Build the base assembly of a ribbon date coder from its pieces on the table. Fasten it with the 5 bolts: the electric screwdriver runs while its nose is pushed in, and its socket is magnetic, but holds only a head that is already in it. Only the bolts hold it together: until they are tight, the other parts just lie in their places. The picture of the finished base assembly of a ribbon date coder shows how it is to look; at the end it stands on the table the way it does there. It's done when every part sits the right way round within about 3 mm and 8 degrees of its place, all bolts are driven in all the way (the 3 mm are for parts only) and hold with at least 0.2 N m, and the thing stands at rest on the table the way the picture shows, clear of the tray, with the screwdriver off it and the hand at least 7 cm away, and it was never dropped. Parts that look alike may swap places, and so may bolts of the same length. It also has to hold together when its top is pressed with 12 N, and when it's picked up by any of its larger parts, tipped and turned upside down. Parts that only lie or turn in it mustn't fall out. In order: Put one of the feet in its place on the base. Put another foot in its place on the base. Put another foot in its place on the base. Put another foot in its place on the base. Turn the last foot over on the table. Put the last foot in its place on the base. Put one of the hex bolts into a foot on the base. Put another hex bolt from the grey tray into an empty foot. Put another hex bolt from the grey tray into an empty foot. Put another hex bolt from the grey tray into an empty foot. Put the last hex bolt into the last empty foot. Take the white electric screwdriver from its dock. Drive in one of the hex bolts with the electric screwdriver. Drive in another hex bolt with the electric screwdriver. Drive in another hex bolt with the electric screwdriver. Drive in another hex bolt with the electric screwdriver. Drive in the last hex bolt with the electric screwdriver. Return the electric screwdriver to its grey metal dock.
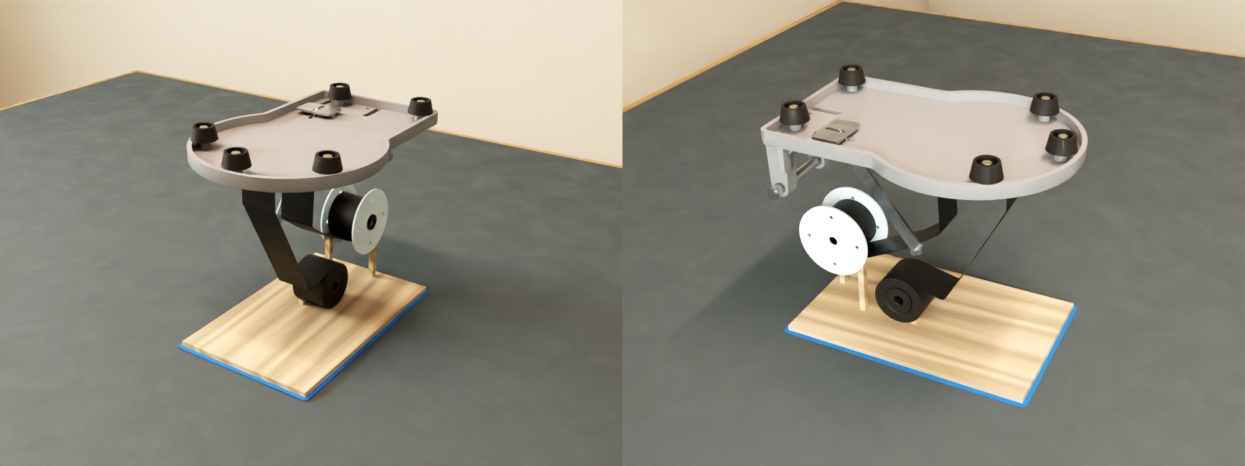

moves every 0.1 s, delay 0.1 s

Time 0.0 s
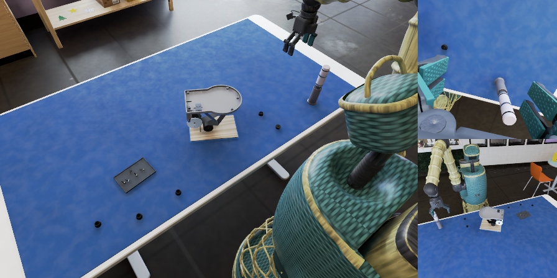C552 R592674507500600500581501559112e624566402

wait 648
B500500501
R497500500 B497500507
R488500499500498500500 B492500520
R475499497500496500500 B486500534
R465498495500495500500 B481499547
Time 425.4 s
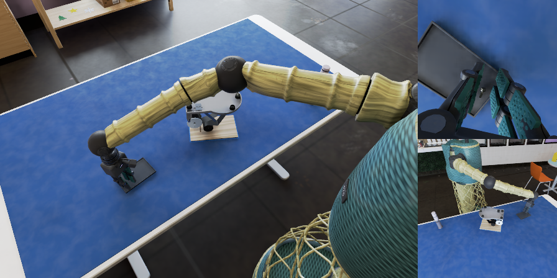C552 R415737376512599494457500410022e514638417

hold
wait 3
R500499499500499500500
hold
R500500500
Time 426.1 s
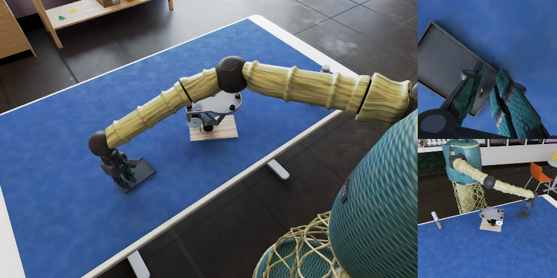C552 R415737375512599494458500409022e514638417

hold
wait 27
R500500500500502500492
R499502500500504500500
R499505500500505500500
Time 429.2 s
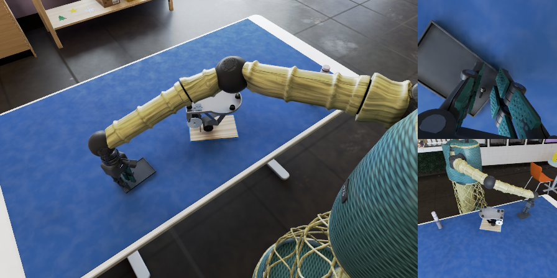C552 R415737376512599494457500410019e514638417

R500508501500504500500
R501506503500503500500
R502501504
R502497504500498500500
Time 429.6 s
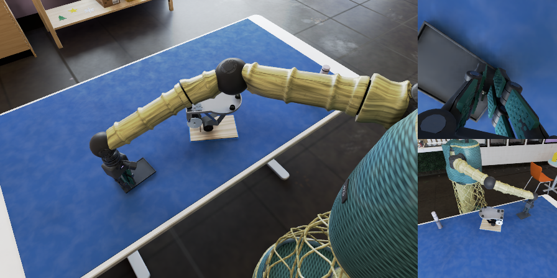C552 R415740376512599493452500413014e514640417

R502496502500494500500
R501496501500490500500
R501497501500488500500
R501497501500489500500
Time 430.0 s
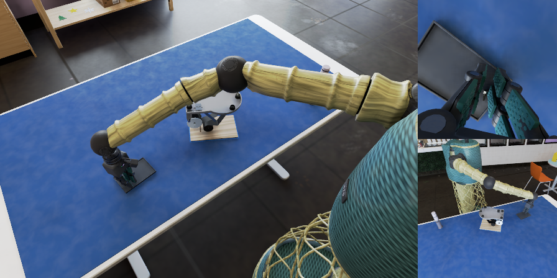C552 R415739377512599493457499410014e514639418

R501498501500491500500
R501499500500494500500
R501500500500496500500e501503500
R501500500500497500508
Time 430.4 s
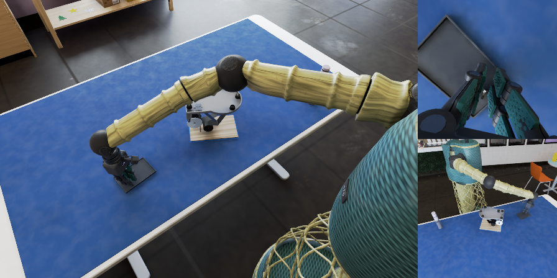C552 R416738378513599495471499404014e514638417

hold
R500500500501499500500
hold
hold
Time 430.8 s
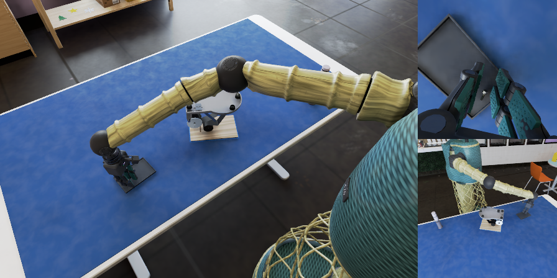C552 R416738378513599496475500403022e514638417

hold
hold
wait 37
R500500499500501500492
R500500498500504500500
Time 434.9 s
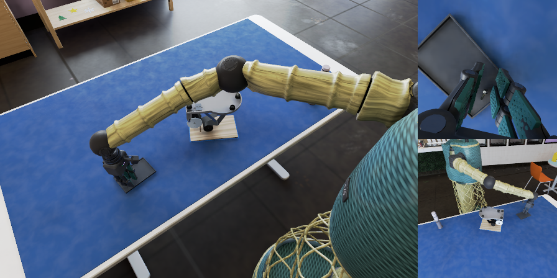C552 R416738378513599497474500403022e514638417

R500501497499506500500
R499502497499506500500
R499503498500506500500
R499503498500505500500
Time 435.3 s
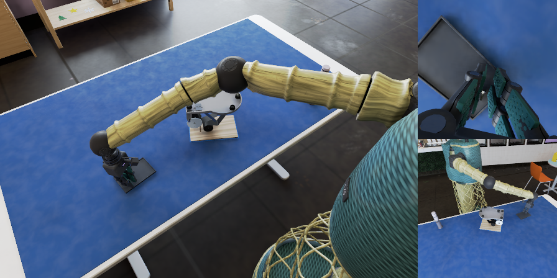C552 R416738377513599495467499406014e514639417

R500503499500503500500
R500504499
R500504500
hold
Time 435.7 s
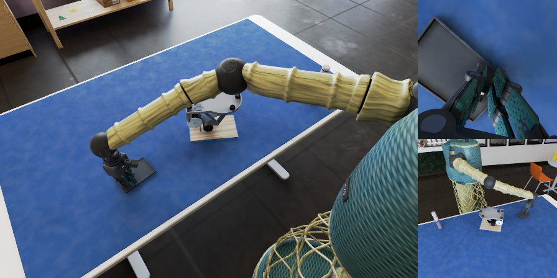C552 R415740377513599494463499407014e514639416

R500501500
R500501499500500500486
hold
hold
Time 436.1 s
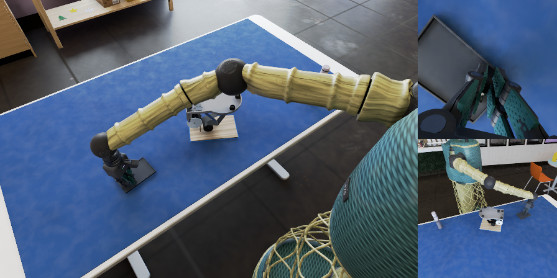C552 R415740377513599494463499407008e514640416

R501500500
hold
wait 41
R500499500
R500492500
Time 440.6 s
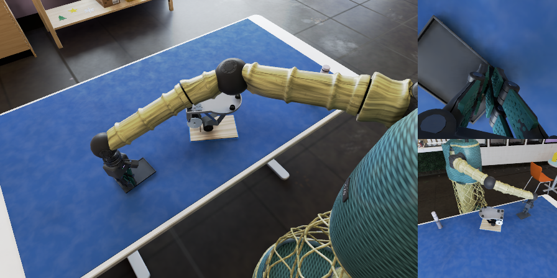C552 R416740377513599494463499407008e514640416

R501481500
R503469502500501499500e503483512
R506460504499501498500
R511455506498502496500
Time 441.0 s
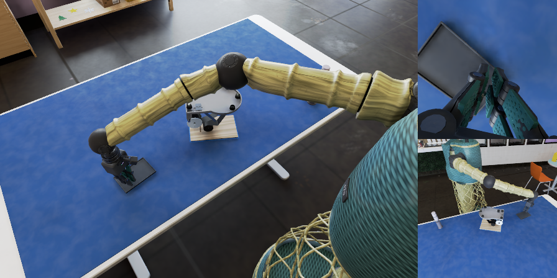C552 R416733377513599494462500407008e515635419

R514449508498504494500e509474518
R518450508497505492500
R520452510496507491500
R523455513495511490500e514483523
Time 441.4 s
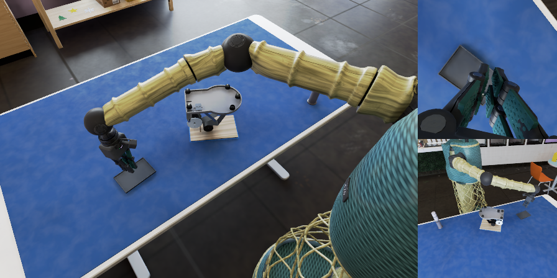C552 R422712380519598490458499409008e519624427

R524456515494515489500
R525459515492519489500
R525463514491522489500
R524466514490523489500e526497532
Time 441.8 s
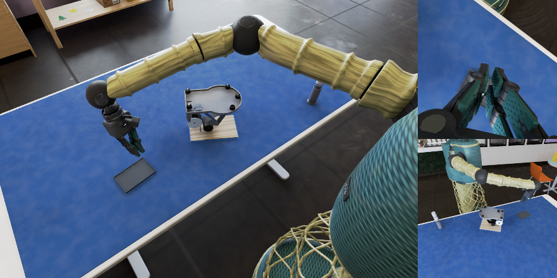C552 R432694386529593477439499421008e526616439

R523470514489523490500
R523474515488524490500
R522473516487524491500
R522476516486524493500e542508538
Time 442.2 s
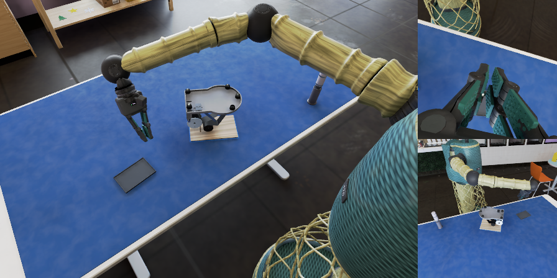C552 R442680392529583453416499446008e539614453

R523477517485523494500
R524478519483522495500
R524478521482522496500
R526480522482523497500
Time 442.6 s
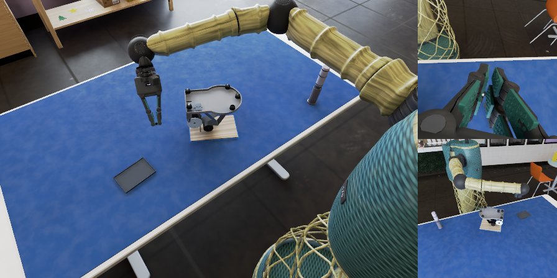C552 R452670399516568429402499478008e559617470

R529480523482523499500
R533481523483523501500
R535481523484523502500
R538482524486522502500
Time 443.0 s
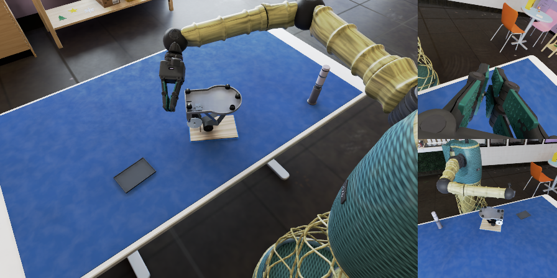C552 R464662409489548413401499512008e587622484

R540483524487522503500
R542485524489521504500
R543488524490521505500
R543491525491521505500
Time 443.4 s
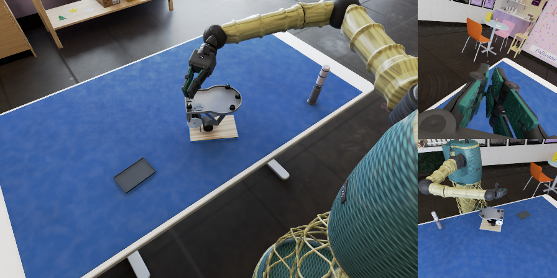C552 R481655419458531414410500544008e622625491

R544492525492521505500
R546494523494520505500e580495488
R548497522494520506500
R548504521495519506500e571487480
